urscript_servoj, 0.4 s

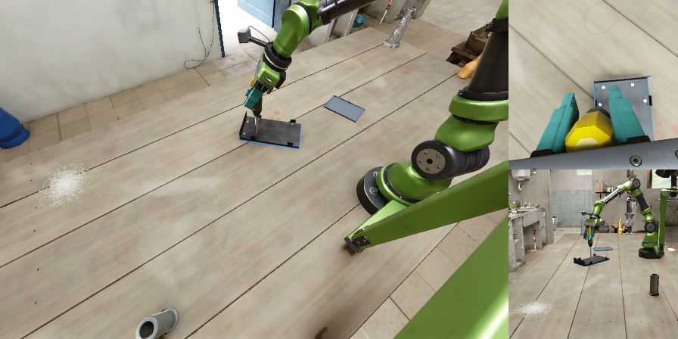R joints 19 21 49 106 -17 39 149, 426 222 180, 30 37 -88, 77 -64 0, 36. Camera 37 463 531, 43 -28 -85, -55 -84 0
servoj([0.3230, 0.3669, 0.8468, 1.8482, -0.2896, 0.6886, 2.5926])
rq_move(158)

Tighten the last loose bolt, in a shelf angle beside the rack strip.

servoj([0.2809, 0.4199, 0.8282, 1.8373, -0.3513, 0.6515, 2.6628])
rq_move(184)
